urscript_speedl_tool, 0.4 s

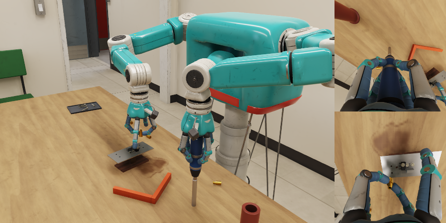R -87 469 920, 1 100 1, -99 1 15, 9, tips 0 -11 111, 81 0 119, 0 10 110, -81 0 119. L 75 399 666, -1 100 0, -83 -1 -55, 23, tips 0 17 123, 19 0 122, 0 -19 122, -18 0 123. Base. Camera 1315, 0 38 92, 100 -1 0

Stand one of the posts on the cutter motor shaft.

speedl(in_tool([0.030, -0.017, 0.016, 0.00, 0.00, 0.00]), a=5) # right
rq_move(255) # right
set_thumb([0.000, 0.000, 0.000]) # right
set_index([0.000, 0.000, 0.000]) # right
set_middle([0.000, 0.000, 0.000]) # right
set_ring([0.000, 0.000, 0.000]) # right
speedl(in_tool([0.000, 0.000, 0.000, 0.00, 0.00, 0.00]), a=5) # left
rq_move(237) # left
set_thumb([0.000, 0.000, 0.000]) # left
set_index([0.000, 0.000, 0.000]) # left
set_middle([0.000, 0.000, 0.000]) # left
set_ring([0.000, 0.000, 0.000]) # left
set_base([0.000, 0.000, 0.000])
